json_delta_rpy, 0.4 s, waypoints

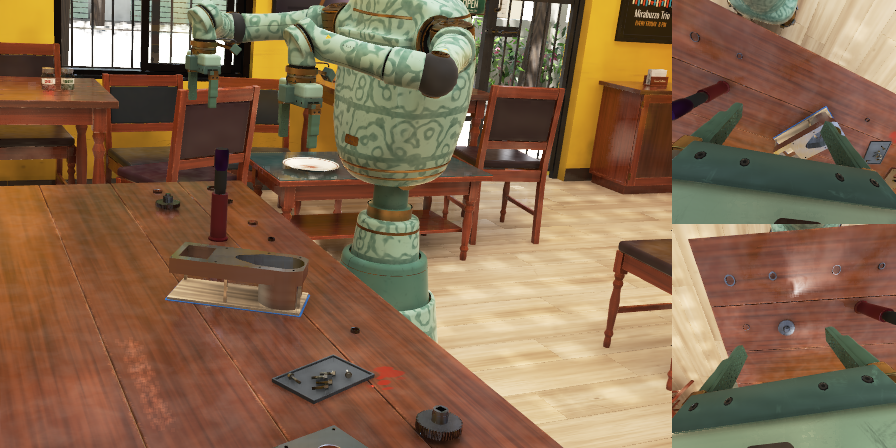R 467 -243 1052, 0 0 -100, 0 100 0, 110. L 466 241 1053, 0 0 -100, 0 100 0, 110. Base. Camera 1451 1841 1423, -55 -79 -29, -83 55 8

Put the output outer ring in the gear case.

{"right": {"position": {"x": -0.8, "y": 0.8, "z": 0.6}, "rotation": {"roll": -0.1, "pitch": -0.1, "yaw": 0.0}}, "left": {"position": {"x": -0.8, "y": 0.5, "z": 0.5}, "rotation": {"roll": 0.0, "pitch": -0.1, "yaw": 0.0}}, "base": {"forward": 37.6, "left": -10.6, "turn_left": -4.8}}
